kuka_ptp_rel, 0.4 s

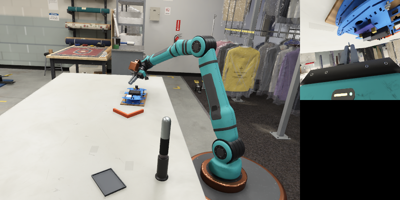R joints 62 23 92 53 84 -117, 576 -582 91, 62 52 -59, -64 76 -1, 6. Base. Camera 689 991 534, -16 -93 -34, -99 15 5

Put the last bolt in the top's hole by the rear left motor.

PTP_REL {A1 0.13, A2 0.70, A3 0.13, A4 -0.11, A5 -0.55, A6 -0.18}
GRIP(0.0)
